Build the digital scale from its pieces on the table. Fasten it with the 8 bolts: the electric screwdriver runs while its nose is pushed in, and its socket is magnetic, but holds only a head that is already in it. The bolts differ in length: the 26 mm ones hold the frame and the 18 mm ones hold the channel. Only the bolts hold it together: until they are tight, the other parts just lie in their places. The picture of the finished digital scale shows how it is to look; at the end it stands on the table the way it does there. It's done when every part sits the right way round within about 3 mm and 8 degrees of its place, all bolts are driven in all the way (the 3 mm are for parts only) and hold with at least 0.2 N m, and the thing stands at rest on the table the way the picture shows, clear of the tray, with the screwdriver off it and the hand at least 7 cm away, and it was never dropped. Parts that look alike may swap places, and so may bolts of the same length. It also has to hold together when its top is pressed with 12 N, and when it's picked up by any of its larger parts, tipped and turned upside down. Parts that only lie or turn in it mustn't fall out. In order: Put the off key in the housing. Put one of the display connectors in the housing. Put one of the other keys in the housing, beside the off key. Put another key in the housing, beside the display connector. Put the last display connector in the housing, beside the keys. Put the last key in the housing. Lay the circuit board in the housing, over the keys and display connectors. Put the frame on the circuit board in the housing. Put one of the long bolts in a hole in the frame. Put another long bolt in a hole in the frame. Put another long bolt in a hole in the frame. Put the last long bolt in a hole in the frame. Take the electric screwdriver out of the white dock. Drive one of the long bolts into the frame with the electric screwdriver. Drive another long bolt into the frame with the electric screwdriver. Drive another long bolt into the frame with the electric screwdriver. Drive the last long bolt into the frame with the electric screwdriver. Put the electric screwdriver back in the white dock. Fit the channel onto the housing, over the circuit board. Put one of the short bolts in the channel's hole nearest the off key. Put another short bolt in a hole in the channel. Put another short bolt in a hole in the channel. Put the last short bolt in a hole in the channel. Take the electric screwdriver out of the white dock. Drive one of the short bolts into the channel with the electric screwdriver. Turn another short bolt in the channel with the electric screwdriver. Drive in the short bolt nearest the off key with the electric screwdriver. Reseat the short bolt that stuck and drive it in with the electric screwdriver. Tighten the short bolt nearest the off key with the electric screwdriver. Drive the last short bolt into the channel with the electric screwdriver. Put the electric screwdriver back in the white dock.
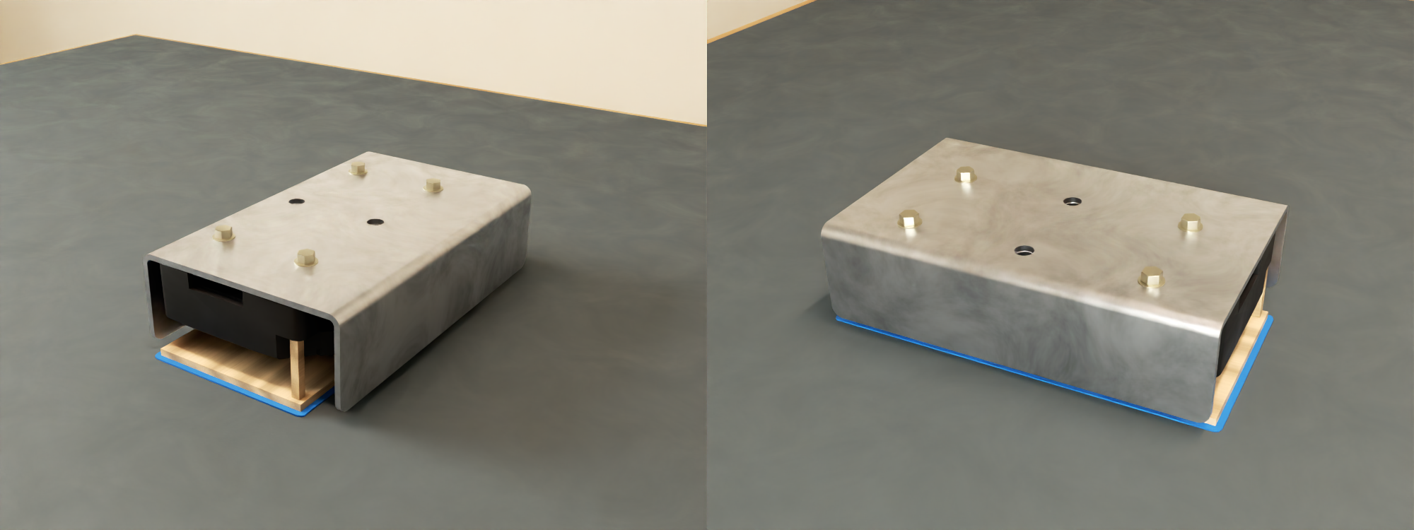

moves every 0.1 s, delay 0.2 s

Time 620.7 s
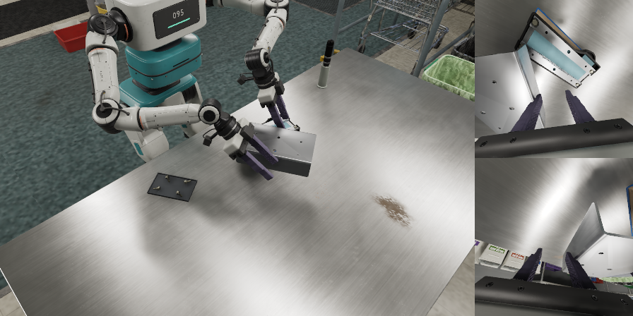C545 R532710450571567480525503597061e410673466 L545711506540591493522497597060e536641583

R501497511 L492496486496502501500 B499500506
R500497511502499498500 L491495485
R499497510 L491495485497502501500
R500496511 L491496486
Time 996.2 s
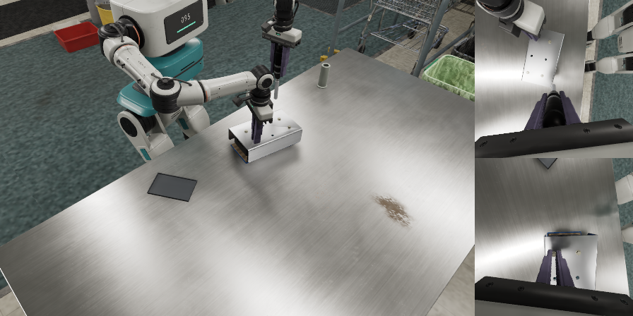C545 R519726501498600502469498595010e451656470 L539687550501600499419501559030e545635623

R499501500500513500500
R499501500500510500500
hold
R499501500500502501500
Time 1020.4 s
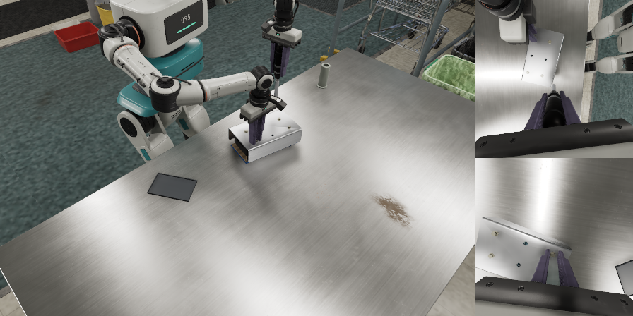C545 R519726500498600503418500443020e451656470 L539687550501600499419501559030e545636623

R500500500499542502500
R501500501499541502500
R501499501499541501500
R500499500499542501500
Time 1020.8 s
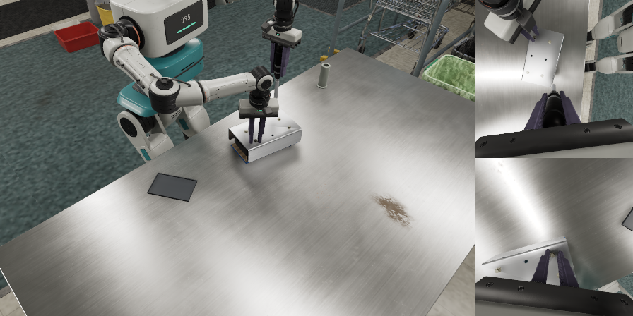C545 R518727500498600504400497504020e451656470 L539687550501600499419501559030e545636623

R500500500499542501500
R500501500499542501500
R500500500499542501500
R500500500499542501500
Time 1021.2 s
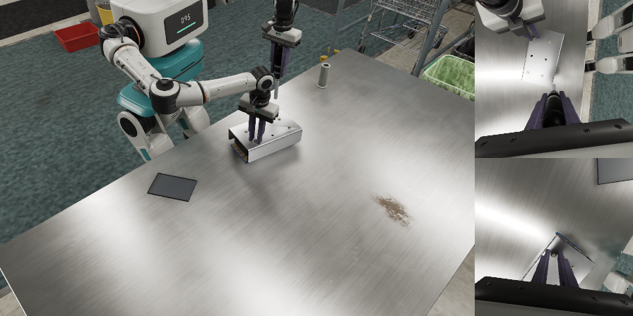C545 R519726501498600504422496563020e451657470 L539687550501600499419501559030e545636623

R499500500499542501500
R499500500499541501500
R500500500499541501500
R500500500499542501500
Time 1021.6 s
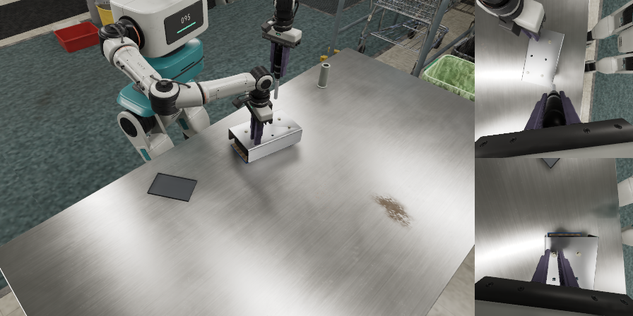C545 R519726501499600503476497597020e450658470 L539687550501600499419501559030e545636623

R500500500499542501500
R500500500499542501500
R500499500500542501500
R500499500500541501500
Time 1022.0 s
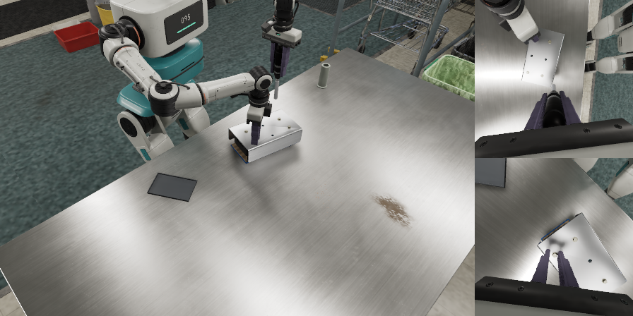C545 R519727501499600502539498592020e450659470 L539687550501600499419501559030e545636623

R500500500499533501500
R499500500499524501500
R499500500500514501500
hold
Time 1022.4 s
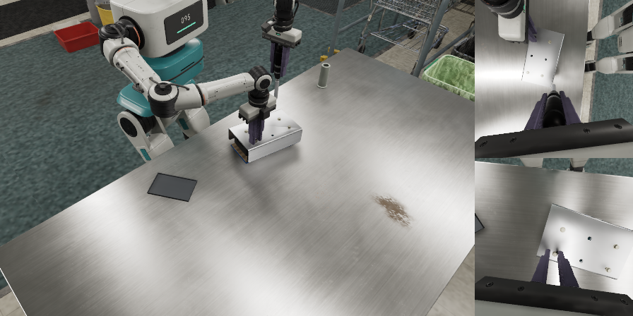C545 R519726501499600502581500558020e450660470 L539687550501600499419501559030e545636623

hold
R500500500
hold
hold
hold
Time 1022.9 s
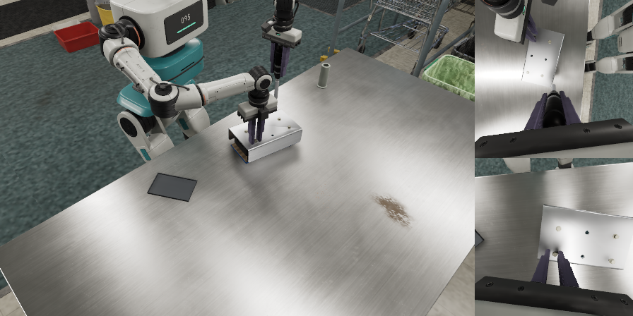C545 R519726501498600503586500551020e450660470 L539687550501600499419501559030e545636623

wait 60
R500500500500499500500
R500500500500495500500
R501500501499490500500
R501500501499487500500
R500499501500486501500
R500499501500487501500
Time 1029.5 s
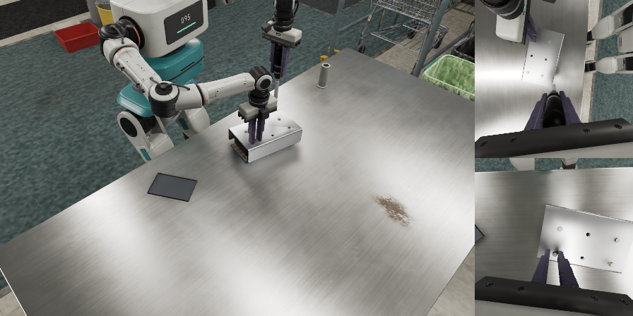C545 R519726501498600502580501560020e451659470 L539687550501600499419501559030e545636623

R501500501500490500480
hold
hold
hold
